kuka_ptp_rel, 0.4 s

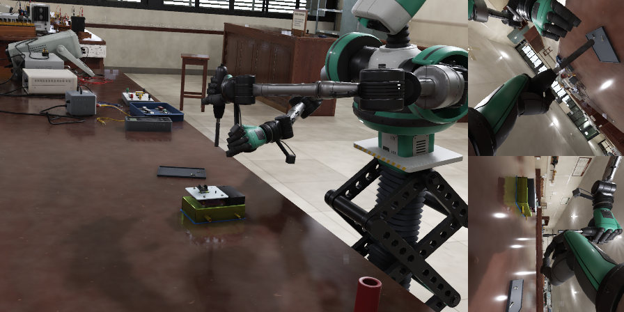R joints 10 58 -39 132 -32 -40 25, 491 -161 89, 82 -26 -51, 48 80 35, 0, tips 17 40 106, 19 53 107, 6 43 70, -10 41 62, -21 39 56. L joints 101 27 -100 81 -2 33 -4, 595 -126 275, 64 -76 -10, 76 63 14, 0, tips 35 -64 103, 20 -39 66, 6 -38 66, -9 -34 61, -22 -33 58. Torso joints 211. Base. Camera 1105 1400 540, -37 -89 -26, -93 36 8

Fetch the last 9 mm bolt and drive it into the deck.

R: PTP_REL {A1 3.11, A2 2.35, A3 -3.18, A4 -0.80, A5 -2.16, A6 8.56, A7 -6.18}
L: SET_index({index_x -0.3, index_y 0.0, index_z 0.9})
